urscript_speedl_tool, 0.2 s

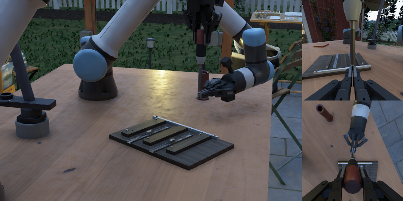R 157 277 1483, 2 100 2, 72 0 -69, 31. L 177 466 1498, -81 12 -58, -58 0 81, 2. Camera 1324, 0 31 95, 100 0 0

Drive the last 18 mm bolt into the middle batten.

speedl(in_tool([0.000, 0.001, 0.028, 0.00, 0.00, 0.00]), a=5) # right
rq_move(225) # right
speedl(in_tool([0.000, 0.000, 0.000, 0.00, 0.00, 0.00]), a=5) # left
rq_move(255) # left
